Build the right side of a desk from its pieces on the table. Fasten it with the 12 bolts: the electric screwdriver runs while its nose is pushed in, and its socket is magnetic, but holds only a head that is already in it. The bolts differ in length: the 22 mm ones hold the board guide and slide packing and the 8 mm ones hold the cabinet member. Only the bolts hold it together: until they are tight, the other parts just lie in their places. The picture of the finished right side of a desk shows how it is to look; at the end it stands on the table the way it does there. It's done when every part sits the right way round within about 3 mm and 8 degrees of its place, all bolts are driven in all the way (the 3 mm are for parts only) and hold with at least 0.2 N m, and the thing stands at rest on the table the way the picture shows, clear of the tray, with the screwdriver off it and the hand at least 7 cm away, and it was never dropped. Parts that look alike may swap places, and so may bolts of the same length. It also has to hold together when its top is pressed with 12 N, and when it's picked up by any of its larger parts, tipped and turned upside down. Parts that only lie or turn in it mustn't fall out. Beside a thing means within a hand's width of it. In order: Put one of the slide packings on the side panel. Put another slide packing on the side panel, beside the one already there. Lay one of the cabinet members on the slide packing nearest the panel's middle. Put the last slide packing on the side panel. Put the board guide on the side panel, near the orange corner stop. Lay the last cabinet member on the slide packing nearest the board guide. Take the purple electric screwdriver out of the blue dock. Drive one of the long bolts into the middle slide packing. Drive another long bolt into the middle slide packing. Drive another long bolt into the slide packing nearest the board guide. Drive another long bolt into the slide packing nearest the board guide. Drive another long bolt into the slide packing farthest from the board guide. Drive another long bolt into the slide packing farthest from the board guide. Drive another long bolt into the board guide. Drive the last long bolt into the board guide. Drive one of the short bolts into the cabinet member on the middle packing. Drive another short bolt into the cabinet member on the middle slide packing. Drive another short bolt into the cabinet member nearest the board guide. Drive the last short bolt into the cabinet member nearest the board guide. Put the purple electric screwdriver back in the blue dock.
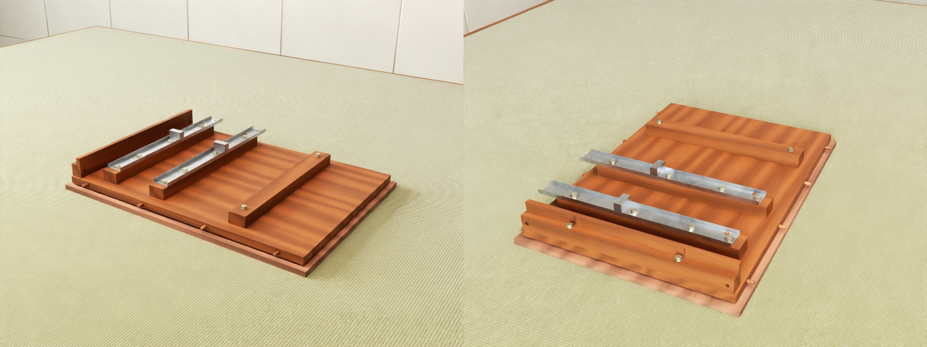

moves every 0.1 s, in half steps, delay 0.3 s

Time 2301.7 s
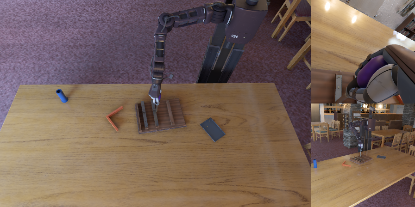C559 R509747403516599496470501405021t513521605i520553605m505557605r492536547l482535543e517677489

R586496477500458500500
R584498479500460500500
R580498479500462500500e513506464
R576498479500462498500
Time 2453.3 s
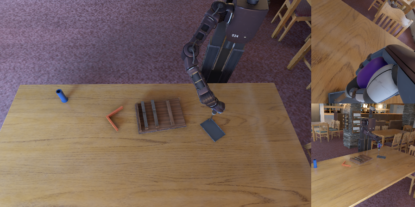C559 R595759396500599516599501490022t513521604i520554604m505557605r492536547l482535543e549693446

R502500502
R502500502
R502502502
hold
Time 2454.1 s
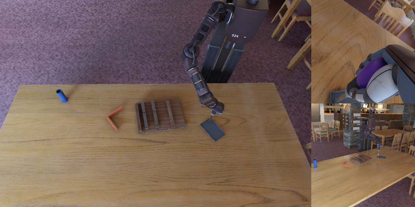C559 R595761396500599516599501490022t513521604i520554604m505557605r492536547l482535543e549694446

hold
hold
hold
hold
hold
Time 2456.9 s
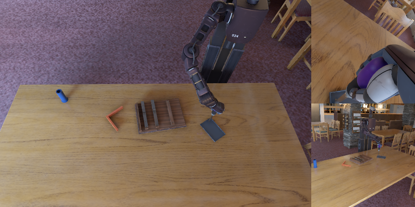C559 R595761395500599516599501490022t513521604i519554604m505557605r492536547l482535543e550694446

hold
hold
hold
hold
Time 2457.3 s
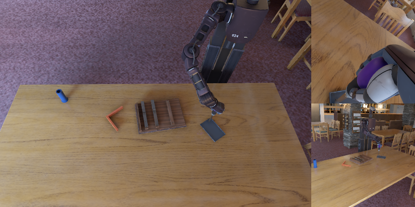C559 R595761396500599516599502490022t513521604i519554604m506557605r492536547l482535543e550694446

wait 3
R508498498500506500500
R516498490500518500500
R522498484500528500500
R520498484498532500500
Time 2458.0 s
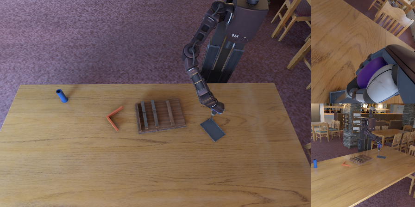C559 R595761395500599516599501490022t513521604i519554604m506557605r492536547l482535543e550694446

R518498484498534500500
R518498482500534500500
R518498482500532500500
R520498482500532500500
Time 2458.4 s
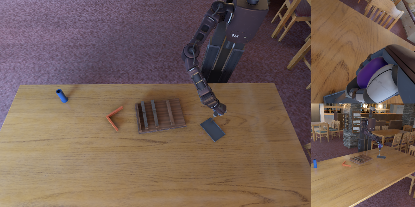C559 R599761392503599515596501472022t513521604i519554604m506557605r492536547l482535543e549694447

R520498484498534500500m499492497e498486496
R520498484498534500500
R520496484498534500500
R520496480500532500500
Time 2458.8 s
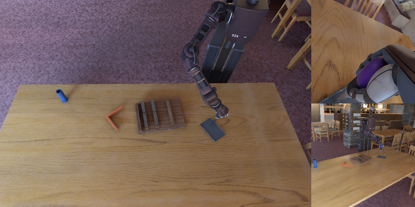C559 R602761388507599515587501451022t513521604i519554604m506557605r492536547l482535543e549692446

R520496480500532500500
R520498480500532500500e516470482
R518498484498534500500
R518498484498534500500
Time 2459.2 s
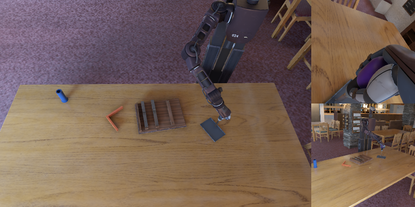C559 R605761384510599513574501433022t513521604i519554604m505557605r492536547l482535543e551689444

R518498482500534500500
R520498482500532500500e532474480
R520498482500532500500
R518498482500534500500
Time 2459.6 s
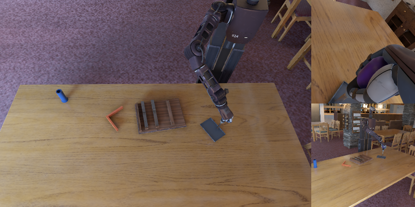C559 R609761381513599510557501418022t513521604i519553604m505557605r492536547l482535543e555681439

R518498480500534500500
R520498480500534500500
R520498482498532500500
R520498484498530500500
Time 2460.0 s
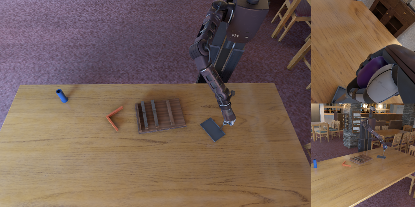C559 R612761377514599507538501408022t513521604i519553604m505557605r492536547l482535543e560681437

R522498488498522500500
R526498492
R520498496
R514498498
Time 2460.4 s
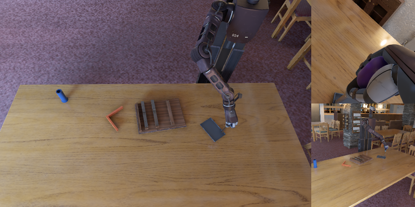C559 R615761373516599504518501402022t513521604i519553604m505557605r492536547l482535543e563686437

hold
Rt502514496
hold
hold
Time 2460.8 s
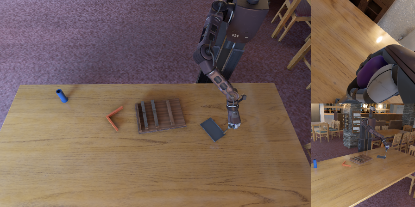C559 R618761371516599503516501401022t513521604i519553604m505557605r492536547l482535543e565686436

hold
hold
hold
hold
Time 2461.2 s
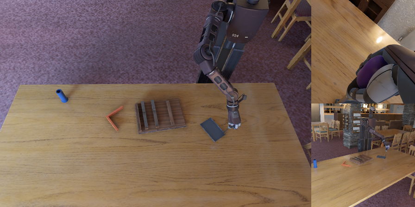C559 R618761371516599503516501401022t513521604i519553604m505557605r492536547l482535543e565686436

hold
hold
hold
hold
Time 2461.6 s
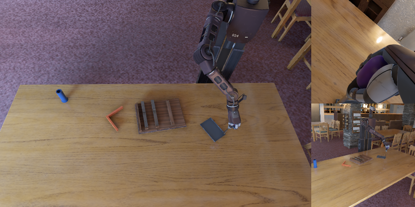C559 R618761371516599503516501401022t513521604i519553604m505557605r492536547l482535543e565686436

hold
hold
hold
hold
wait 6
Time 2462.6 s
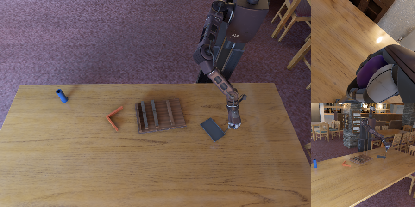C559 R618761371516599503516501401022t513521604i519553604m505557605r492536547l482535543e565686436

hold
hold
hold
hold
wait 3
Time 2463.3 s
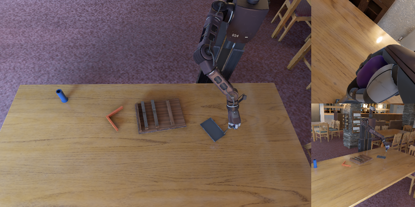C559 R618761371516599503516501401022t513521604i519553604m505557605r492536547l482535543e565686436

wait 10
R504498504
R506498504
R506498504
R508496504
R508496506
R508496506
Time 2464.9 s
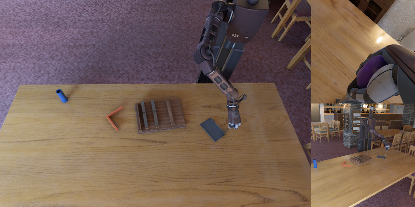C559 R619761372516599503516500401022t513521604i519553604m505557605r492536547l482535543e565686436

hold
R504498500502500500500
hold
hold
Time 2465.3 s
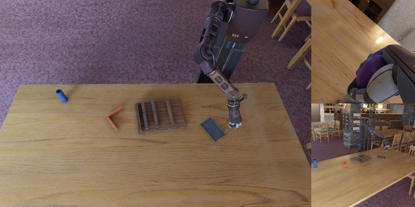C559 R620761372516599503516500401022t513521604i519553604m505557605r492536547l482535543e565687436

hold
hold
hold
hold
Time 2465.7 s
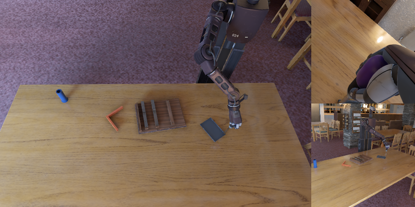C559 R620761372516599504516501401022t513521604i519553604m505557605r492536547l482535543e566686436

hold
hold
hold
hold
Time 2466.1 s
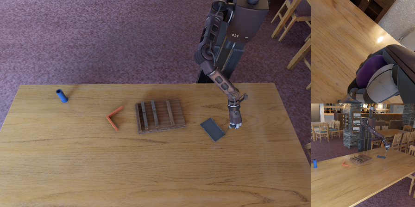C559 R620761372516599504516501401022t513521604i519553604m505557605r492536547l482535543e566686436

hold
hold
hold
hold
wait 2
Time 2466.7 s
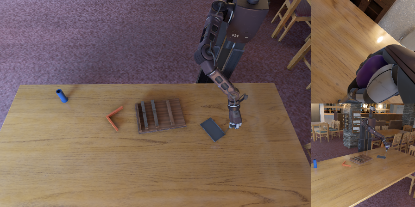C559 R620761372516599504516501401022t513521604i519553604m505557605r492536547l482535543e566686436

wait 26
R502496502
R502494502
R502492502
R500490502
R498488500500500498500
